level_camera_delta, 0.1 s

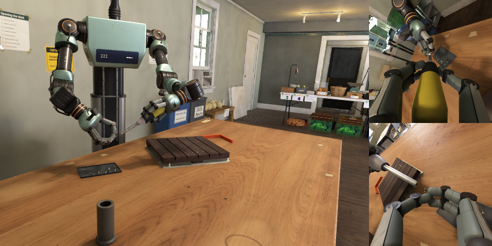R -252 286 956, 78 63 3, -37 49 -79, 0, tips 0 -4 129, 12 3 130, -12 2 130. L -138 206 1016, -78 48 -40, 9 72 68, 23, tips 0 21 145, 12 -18 146, -12 -21 146. Base. Camera 1168, 1 21 98, 100 -5 0

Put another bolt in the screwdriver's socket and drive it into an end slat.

R502499501501500502500t500505496i500496498m500497497 L500499500500500500485t500478491i500516494m500516494 B500500500
